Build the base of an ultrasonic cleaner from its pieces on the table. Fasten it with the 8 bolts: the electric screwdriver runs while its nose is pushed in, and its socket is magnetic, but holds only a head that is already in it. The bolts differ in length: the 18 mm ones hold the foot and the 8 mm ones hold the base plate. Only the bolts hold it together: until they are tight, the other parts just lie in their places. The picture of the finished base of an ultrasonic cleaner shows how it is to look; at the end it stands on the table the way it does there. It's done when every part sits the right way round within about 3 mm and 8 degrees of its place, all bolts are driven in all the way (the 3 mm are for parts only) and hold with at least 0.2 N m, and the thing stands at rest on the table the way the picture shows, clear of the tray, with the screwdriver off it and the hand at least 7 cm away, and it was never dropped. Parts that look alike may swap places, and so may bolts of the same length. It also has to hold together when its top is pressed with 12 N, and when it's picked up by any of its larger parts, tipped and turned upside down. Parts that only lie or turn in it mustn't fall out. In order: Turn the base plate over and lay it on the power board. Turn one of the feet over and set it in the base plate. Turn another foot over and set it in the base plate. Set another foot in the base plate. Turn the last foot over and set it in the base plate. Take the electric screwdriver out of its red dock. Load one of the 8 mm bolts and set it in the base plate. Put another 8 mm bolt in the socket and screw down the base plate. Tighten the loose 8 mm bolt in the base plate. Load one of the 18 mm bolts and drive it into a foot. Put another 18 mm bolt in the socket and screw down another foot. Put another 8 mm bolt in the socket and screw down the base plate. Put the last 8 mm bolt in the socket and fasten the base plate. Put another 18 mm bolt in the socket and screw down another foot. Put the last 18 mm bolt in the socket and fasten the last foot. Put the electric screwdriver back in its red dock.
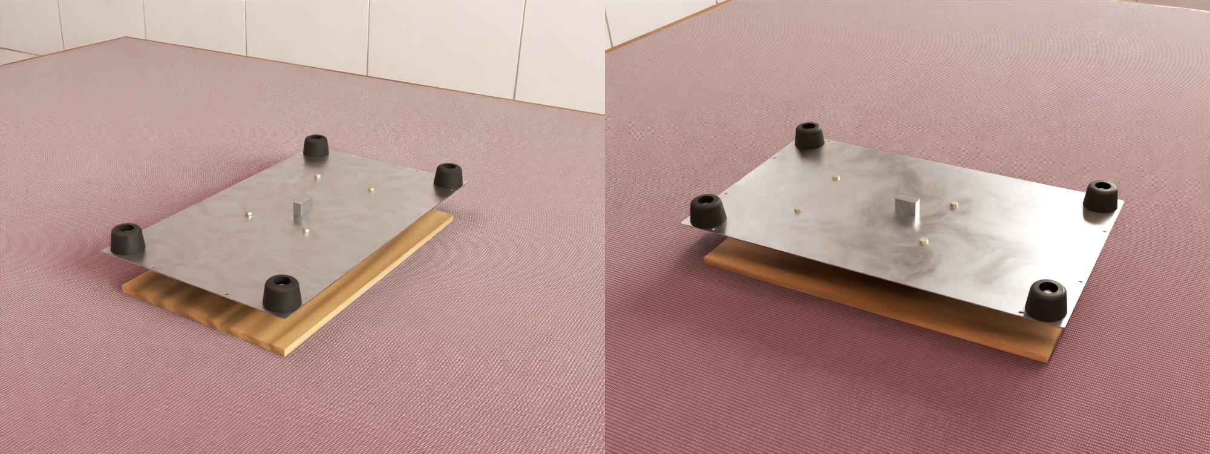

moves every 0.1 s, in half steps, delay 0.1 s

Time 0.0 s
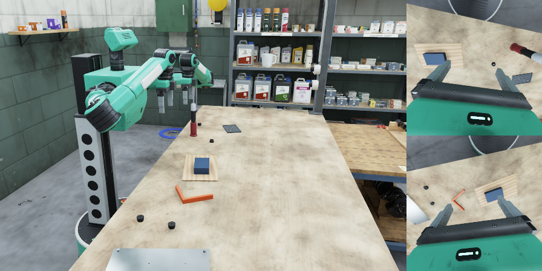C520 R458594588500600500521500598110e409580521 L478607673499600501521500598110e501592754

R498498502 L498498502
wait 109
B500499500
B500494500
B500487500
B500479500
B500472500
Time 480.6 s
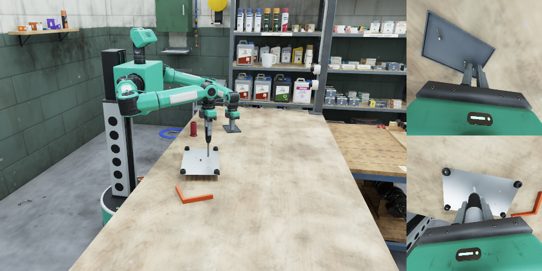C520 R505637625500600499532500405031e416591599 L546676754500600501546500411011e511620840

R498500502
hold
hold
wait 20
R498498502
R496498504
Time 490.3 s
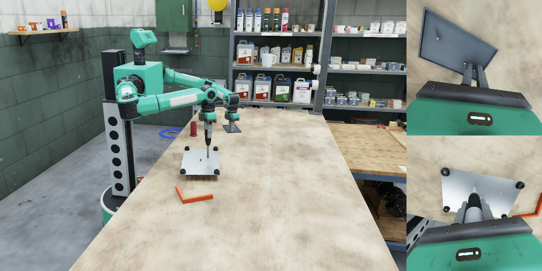C520 R505640625500600499532500405031e416595599 L545678754500600500546500411011e510622840

Re504512500
Le498494496
Re504512500 L498502500500500500489
Le498494496
Re504510500
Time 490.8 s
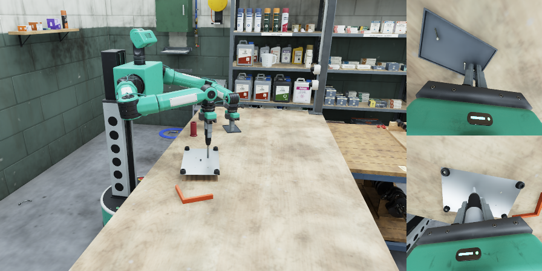C520 R504640625500600499532499405031e416595599 L545678754500600500546500411006e511622840

R500508502 Le498496498
Re504512500
L500498502e498496498
Re502512500 L498494502
L498490502e500490498
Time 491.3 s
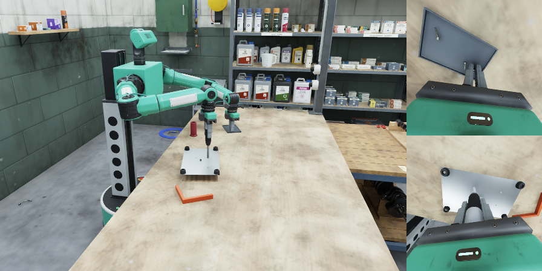C520 R505640625500600499532500405031e416595599 L545677754500600500546500411006e511621840

R498508502e502512500 L498490504
L507486507e500488500
Re502510500 L511496511
L519492510e500490500
Re502512500 L519500510
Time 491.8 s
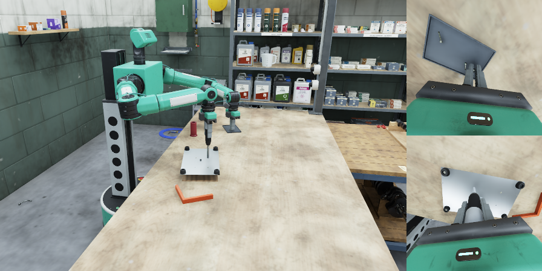C520 R505640625500600499532499405031e416595599 L547676755500600500546500411006e511620841

R498506502 L519496508e500492496
Re502510500 L511504507
L508502505e498496496
Re504510500 L502510502
R498508502 L500506500e498498496
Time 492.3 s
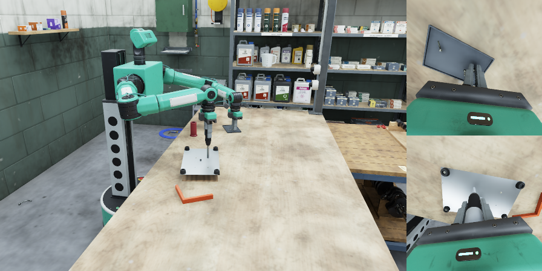C520 R505640625500600499532499405031e416595599 L551676757500600500546500411006e511620841

Re504512500 L498512502500500500514
L500502502500500500505e498496498
Re504512500
Le498496498
Re504512500
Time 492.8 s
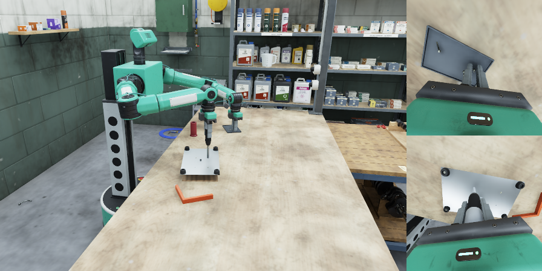C520 R504640625500600499532499405031e416595599 L551678757500600500546500411011e511621840

L494496497e498494498
Re504512500 L486498497500498500500
R498506502 L487494495e498496496
R498508502e502512500 L485498494500496500500
L487488493e500492496
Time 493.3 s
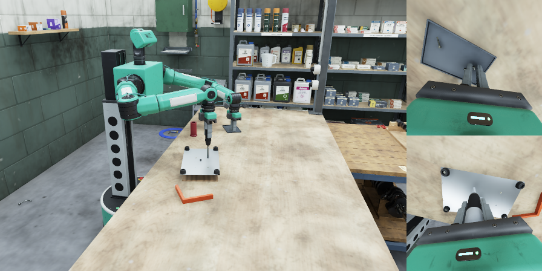C520 R505639625500600499532499405031e416595599 L549677756500600500547500412011e510621841

Re504512500 L484498496
L492492497500498500500e498494496
Re504510500
Le498494498
R498510502e502512500
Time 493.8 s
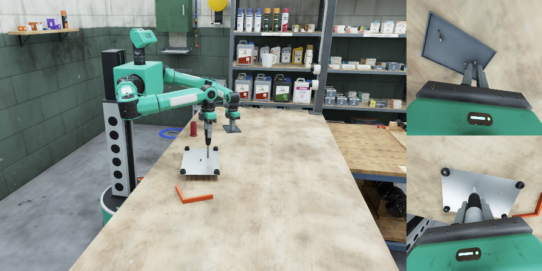C520 R504640625500600499532499405031e416595599 L546677755500600501549500413011e511621840

Le498492498
R498508502e504512500
Le498494498
R498510502e504512500
Le498492498
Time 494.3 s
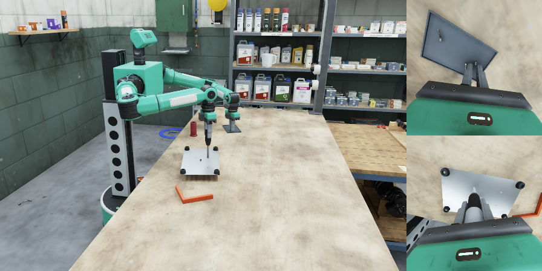C520 R505640625500600499532500405031e416595599 L546676755500600501549501413011e510621840

Re504512500
Le498492498
Re504512500
Le498494498
Re504512500
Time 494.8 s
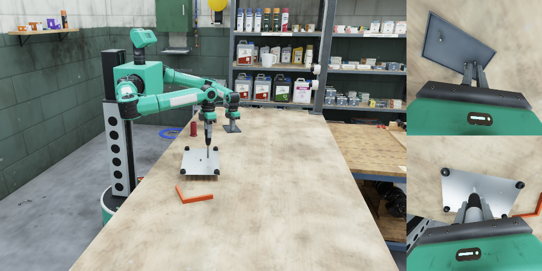C520 R504640625500600499532499405031e416595599 L546677755500600501549500413011e511621840

Le498492498
Re504510500
R498506502 Le498494498
Re504512500
R498508502 Le498492498
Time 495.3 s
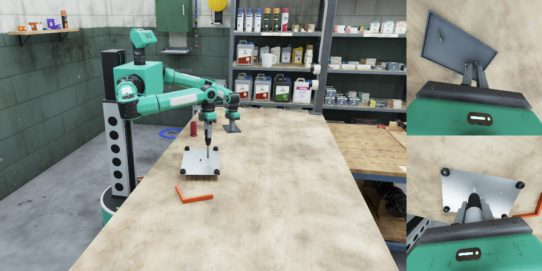C520 R505640625500600499532499405031e416595599 L546676755500600501549501413011e510621840

Re504512500
Le498494498
Re504512500
Le498492498
Re504512500
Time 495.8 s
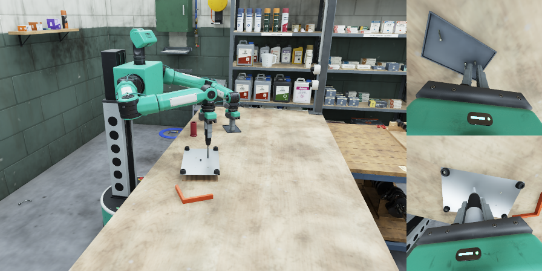C520 R504640625500600499532499405031e416595599 L546677755500600501549500413011e511621840

Le498494498
Re504512500
Le498492498
Re504512500
hold
